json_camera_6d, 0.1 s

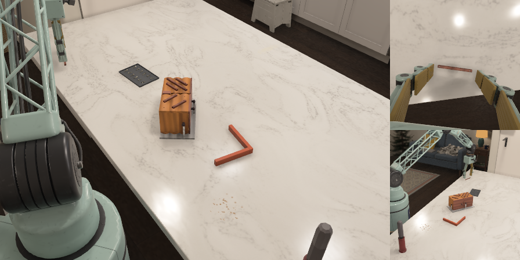R -564 -337 1589, -4 76 64, 31 62 -72, 110. Base. Camera 822, 0 -76 -65
{"arm": {"position": [-0.564, -0.337, 1.589], "rotation": [0.949, -0.170, 0.265, 0.312, 0.622, -0.718], "gripper": 0.110}, "base": [0.000, 0.000, 0.000]}

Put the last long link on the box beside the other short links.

{"arm": {"position": [-0.564, -0.335, 1.592], "rotation": [0.950, -0.198, 0.241, 0.312, 0.623, -0.718], "gripper": 0.110}, "base": [0.000, 0.000, 0.000]}
